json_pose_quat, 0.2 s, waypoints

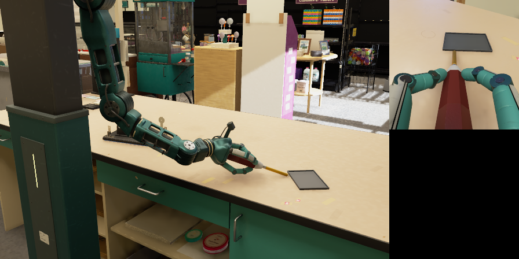R 392 -370 54, 59 -70 -41, -80 -42 -43, 25, tips 0 -21 152, 18 11 152, -17 10 152. Base. Camera -717 -969 543, 76 58 -28, 60 -80 -1
{"arm": {"position": [0.392, -0.370, 0.054], "rotation": [0.101, 0.651, -0.531, 0.532], "gripper": 0.025, "thumb": [0.000, -0.021, 0.152], "index": [0.018, 0.011, 0.152], "middle": [-0.017, 0.010, 0.152]}, "base": [0.000, 0.000, 0.000]}

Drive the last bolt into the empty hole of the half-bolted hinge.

{"arm": {"position": [0.391, -0.369, 0.053], "rotation": [0.101, 0.652, -0.532, 0.531], "gripper": 0.010, "thumb": [-0.002, -0.002, 0.143], "index": [-0.011, 0.007, 0.138], "middle": [0.017, -0.010, 0.124]}}
